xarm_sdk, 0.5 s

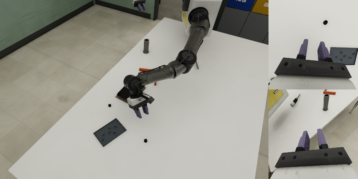R 424 -155 187, -38 82 -43, 90 43 0, 27. L 403 830 88, -31 43 -85, 81 59 0, 32. Base. Camera 418 1364 865, 3 -67 -74, -100 -5 0
right.set_servo_cartesian([423.8, -155.1, 186.8, 179.5, -64.7, 115.7])
right.set_gripper_position(241)
left.set_servo_cartesian([402.6, 829.6, 88.3, -179.9, -31.8, 125.8])
left.set_gripper_position(293)
base.move(0.0, 0.0, 0.0)

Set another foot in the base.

right.set_servo_cartesian([423.8, -154.7, 186.7, 179.4, -64.7, 115.8])
left.set_servo_cartesian([381.8, 934.0, 76.3, -180.6, -43.1, 97.6])
